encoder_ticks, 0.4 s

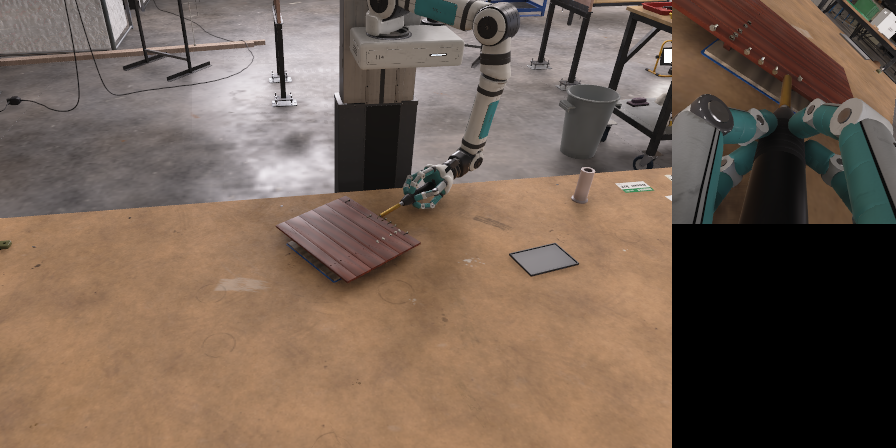R joints -41 87 101 -83 78 -64, 443 9 55, 51 -84 -19, -84 -44 -30, 27, tips 0 -22 145, 19 -7 144, 12 16 145, -12 18 145, -22 -7 145. Torso joints 822. Base. Camera 1743 -397 864, -82 11 -56, 14 99 0
1586,3036,3199,1105,2934,1324,27,0,-22,145,19,-7,144,12,16,145,-12,18,145,-22,-7,145,822,0,0,2048

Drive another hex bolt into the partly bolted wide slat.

1564,3025,3207,1128,2928,1321,11,-2,1,131,-1,-7,133,3,2,136,-4,-14,124,11,6,117,822,0,0,2048
